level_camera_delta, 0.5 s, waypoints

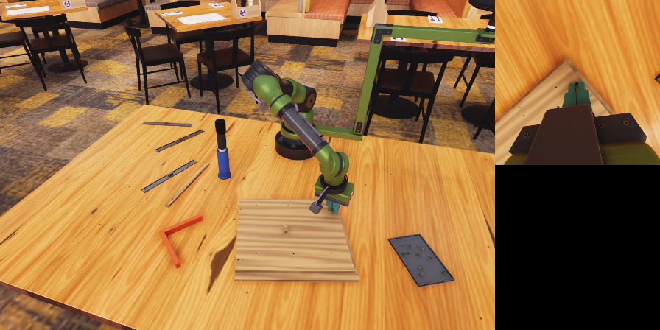R 240 681 685, 19 94 28, 85 -2 -52, 6. Camera 720, -1 60 80, 100 2 0

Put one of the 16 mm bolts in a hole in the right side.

R500504500500500500494
